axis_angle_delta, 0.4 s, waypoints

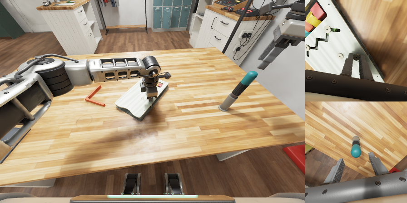R 467 -394 282, 1 0 -100, 82 -57 0, 62. L 495 13 56, 17 3 -99, -97 -17 -17, 16. Base. Head 0 50. Camera 117 0 473, 64 0 -77, 0 -100 0

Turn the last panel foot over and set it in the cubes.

right position: 0.0 0.0 0.0; rotation: 0.52 0.05 0.85 0.1
left position: 0.3 -0.1 -0.2; rotation: -0.18 0.98 0.01 6.7; gripper: 0.0
base: 0.0 0.0 0.0
head: 0.1 -0.1
